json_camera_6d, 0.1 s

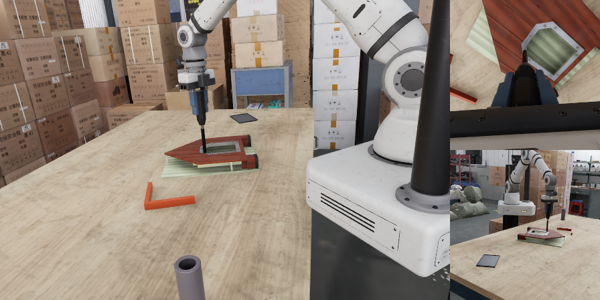R -79 -129 1052, 8 93 35, 72 -30 63, 30. Base. Camera 427, -8 -94 -34
{"arm": {"position": [-0.079, -0.129, 1.052], "rotation": [-0.693, -0.199, 0.693, 0.716, -0.296, 0.632], "gripper": 0.030}, "base": [0.000, 0.000, 0.000]}

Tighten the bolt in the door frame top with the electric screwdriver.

{"arm": {"position": [-0.080, -0.133, 1.051], "rotation": [-0.693, -0.200, 0.693, 0.717, -0.295, 0.632], "gripper": 0.000}, "base": [0.000, 0.000, 0.000]}
